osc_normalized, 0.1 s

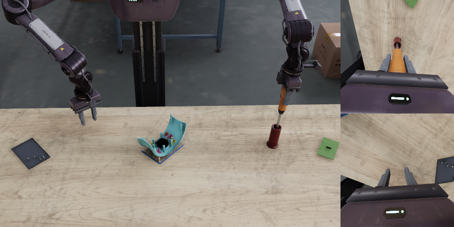R 402 -227 121, 0 0 -100, 57 -82 0, 40. L 434 534 248, 0 -2 -100, 100 0 0, 35. Base. Camera 1567 87 1176, -75 1 -66, 1 100 0

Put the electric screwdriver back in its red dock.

[0.002, -0.001, -0.001, 0.000, 0.000, 0.000, 0.27, -0.001, 0.001, -0.091, 0.000, 0.000, 0.000, 1.00, 0.000, 0.000, 0.000]
